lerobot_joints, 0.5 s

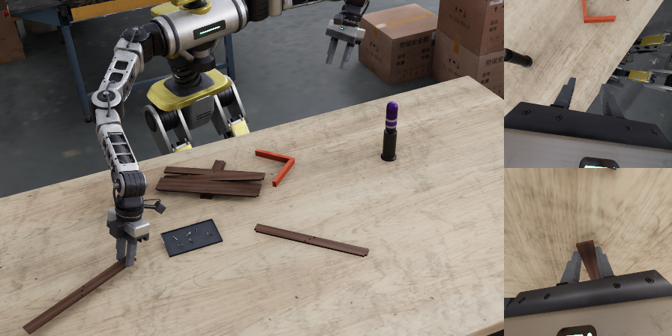R joints 79 48 -93 36 77 -71 72, 541 -574 38, 6 -31 -95, 98 19 0, 27. L joints 87 78 -72 111 114 -87 -46, 387 280 229, 6 -43 -90, -99 -14 0, 45. Torso joints 348. Base. Camera 1706 -931 1139, -68 44 -59, 59 81 -7
{"right_j1.pos": 78.7, "right_j2.pos": 48.2, "right_j3.pos": -93.1, "right_j4.pos": 36.2, "right_j5.pos": 77.0, "right_j6.pos": -71.0, "right_j7.pos": 71.6, "right_grip.pos": 25, "left_j1.pos": 87.5, "left_j2.pos": 77.6, "left_j3.pos": -72.3, "left_j4.pos": 111.2, "left_j5.pos": 113.8, "left_j6.pos": -87.0, "left_j7.pos": -46.0, "left_grip.pos": 41, "t1.pos": 347.5, "forward.pos": 0.0, "left.pos": 0.0, "turn_left.pos": 0.0}

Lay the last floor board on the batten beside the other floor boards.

{"right_j1.pos": 82.5, "right_j2.pos": 50.0, "right_j3.pos": -92.3, "right_j4.pos": 39.4, "right_j5.pos": 75.5, "right_j6.pos": -75.3, "right_j7.pos": 72.0, "right_grip.pos": 13, "left_j1.pos": 87.5, "left_j2.pos": 77.6, "left_j3.pos": -72.3, "left_j4.pos": 111.2, "left_j5.pos": 113.8, "left_j6.pos": -87.0, "left_j7.pos": -46.0, "left_grip.pos": 41, "t1.pos": 347.6, "forward.pos": 0.0, "left.pos": 0.0, "turn_left.pos": 0.0}
